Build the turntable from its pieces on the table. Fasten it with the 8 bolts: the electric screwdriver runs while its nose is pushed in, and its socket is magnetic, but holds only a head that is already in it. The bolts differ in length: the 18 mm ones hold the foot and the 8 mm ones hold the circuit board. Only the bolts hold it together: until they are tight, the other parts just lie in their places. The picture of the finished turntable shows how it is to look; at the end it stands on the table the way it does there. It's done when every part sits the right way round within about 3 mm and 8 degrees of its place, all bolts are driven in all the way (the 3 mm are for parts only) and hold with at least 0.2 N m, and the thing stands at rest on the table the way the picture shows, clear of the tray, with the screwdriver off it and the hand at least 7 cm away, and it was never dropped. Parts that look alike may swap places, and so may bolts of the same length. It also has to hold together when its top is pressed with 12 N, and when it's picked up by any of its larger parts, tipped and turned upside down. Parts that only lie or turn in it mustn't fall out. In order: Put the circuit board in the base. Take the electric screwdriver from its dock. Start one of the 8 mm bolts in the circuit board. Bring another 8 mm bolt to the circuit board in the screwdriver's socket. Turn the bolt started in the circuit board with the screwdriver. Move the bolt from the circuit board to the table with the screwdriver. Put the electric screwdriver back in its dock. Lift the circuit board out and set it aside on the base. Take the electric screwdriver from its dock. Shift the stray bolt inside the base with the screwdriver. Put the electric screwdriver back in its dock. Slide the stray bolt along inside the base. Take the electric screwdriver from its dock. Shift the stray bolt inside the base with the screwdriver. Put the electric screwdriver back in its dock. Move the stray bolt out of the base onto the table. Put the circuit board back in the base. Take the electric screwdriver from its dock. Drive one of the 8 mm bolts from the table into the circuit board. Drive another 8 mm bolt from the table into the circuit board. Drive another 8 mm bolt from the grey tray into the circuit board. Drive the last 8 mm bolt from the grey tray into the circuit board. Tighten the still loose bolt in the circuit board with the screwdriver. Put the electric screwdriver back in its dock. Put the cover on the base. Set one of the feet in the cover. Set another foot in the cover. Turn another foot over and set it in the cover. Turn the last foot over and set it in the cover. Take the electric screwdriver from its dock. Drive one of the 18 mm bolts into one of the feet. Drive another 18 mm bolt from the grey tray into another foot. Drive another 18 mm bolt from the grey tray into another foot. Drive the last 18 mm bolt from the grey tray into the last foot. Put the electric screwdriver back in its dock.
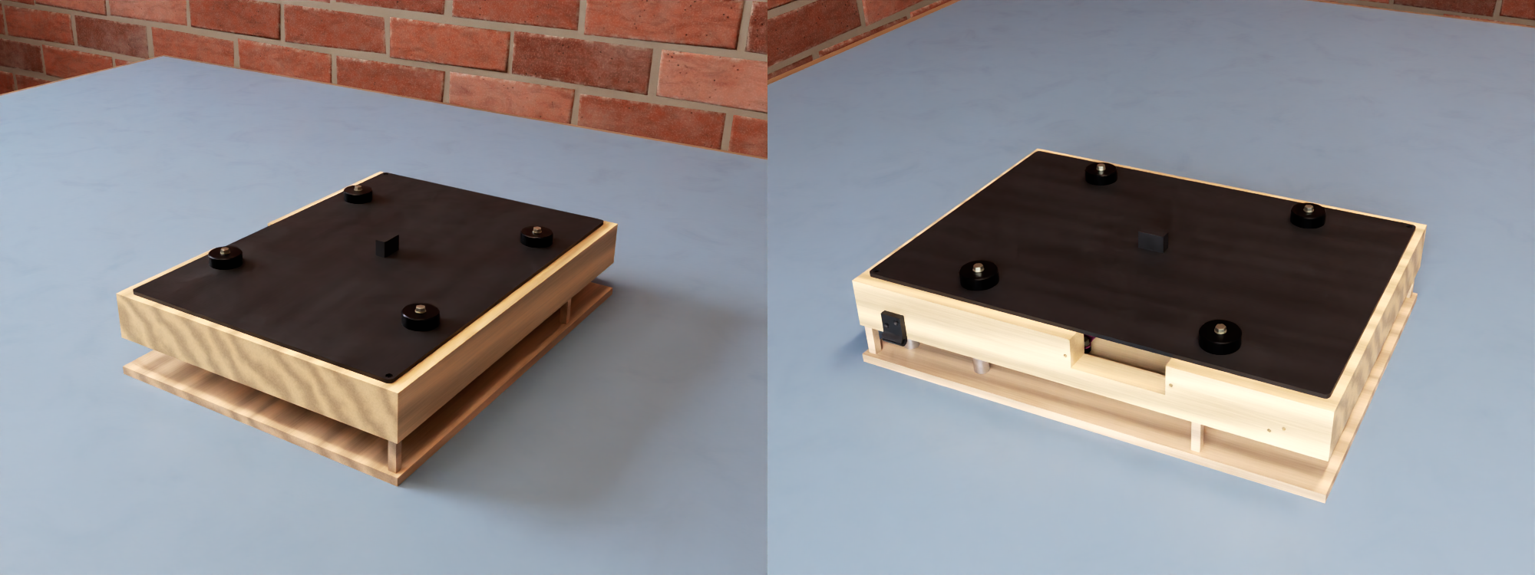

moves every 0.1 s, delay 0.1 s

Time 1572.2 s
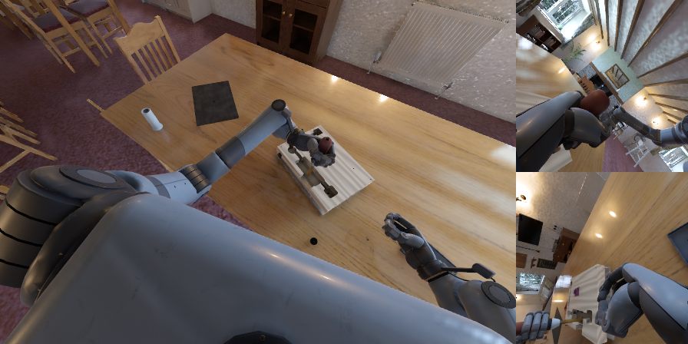C562 R594631280426499567554557562000t518539607i524550609m506543572r487541564e585578158 L549608310508497400400502492000t538442605i524464571m506465571r488469566e453609297 E521562

L498499497
L498499496
hold
hold
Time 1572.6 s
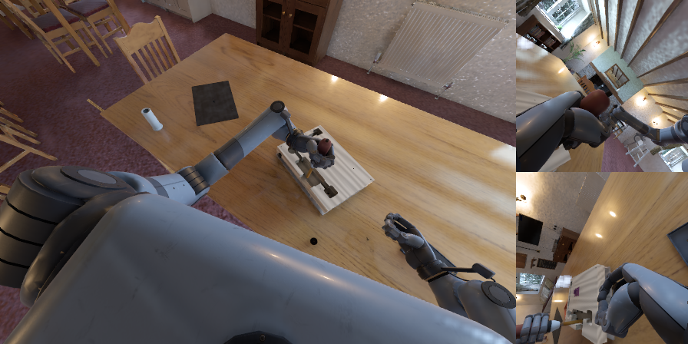C562 R594631280426499567554557562000t518539607i524550609m506543572r487541564e585578158 L548608309508497400400502492000t538442605i524464571m506465570r488469566e452610296 E521562

L501498500i501492485
L501497500
L500496500m500492486
L499496501
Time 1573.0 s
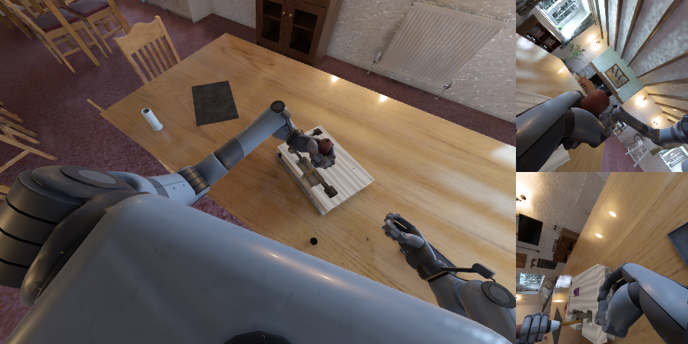C562 R594631280426499567554557562000t518539607i524550609m506543572r487541564e584578158 L548607309508497400400502492000t538442605i524464571m506465570r488469566e452610296 E521562

L497495502
L495494505
L494495506
L495496505
